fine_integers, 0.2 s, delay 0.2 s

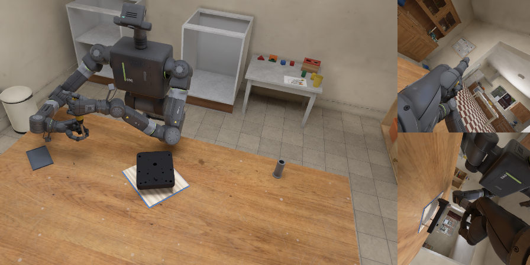R 429 -113 160, 32 93 -20, -95 32 0, 0, tips 18 39 107, 19 51 108, 7 45 63, -10 43 56, -22 41 51. L 418 -180 370, -14 -98 11, -97 12 -19, 0, tips 67 -94 79, 21 -34 67, 6 -30 60, -11 -26 55, -29 -43 71. Base. Camera 1317 625 1126, -75 -17 -65, -27 96 7
42867,-11322,15984,-10797,15150,8890,0,1755,3931,10674,1915,5112,10847,684,4536,6274,-1045,4306,5605,-2189,4137,5083,41782,-17957,36954,9336,-13110,13007,0,6676,-9445,7926,2145,-3400,6718,557,-2971,5985,-1096,-2559,5520,-2873,-4316,7139,0,0,0

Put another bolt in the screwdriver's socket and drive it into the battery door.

42878,-11446,16069,-10894,15089,9014,0,1958,5935,9270,2407,3123,9146,683,4548,6282,-1019,4290,5640,-2101,4085,5143,41772,-17961,36966,9364,-13158,12985,53,6387,-9571,7947,2182,-3537,6320,546,-3267,5752,-1139,-2847,5099,-2876,-4273,6985,-1,0,0
